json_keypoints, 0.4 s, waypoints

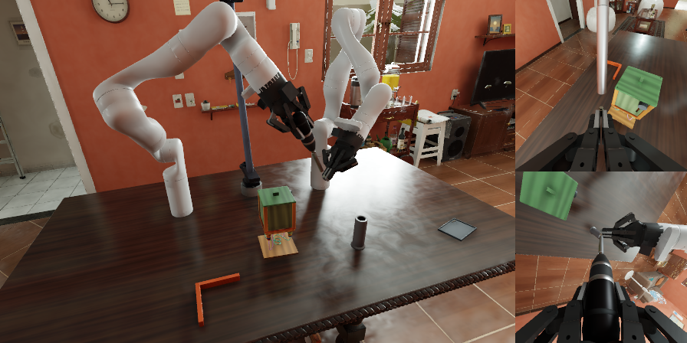R 497 34 455, 14 58 -80, -37 78 50, 36. L 445 151 276, 33 -71 -62, -91 -42 0, 2. Camera 1140 -254 665, -87 22 -43, 27 96 -5
{"right": {"points": [480.0, -35.2, 551.5, 507.7, 12.0, 441.1, 486.9, 55.9, 468.8]}, "left": {"points": [405.7, 236.9, 349.8, 435.5, 146.6, 275.8, 455.4, 155.9, 275.8]}}

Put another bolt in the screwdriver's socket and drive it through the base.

{"right": {"points": [479.9, -34.9, 552.7, 501.0, 25.8, 450.9, 493.5, 41.6, 460.7]}, "left": {"points": [407.2, 232.1, 359.2, 438.6, 140.9, 287.2, 456.7, 149.3, 287.1]}}
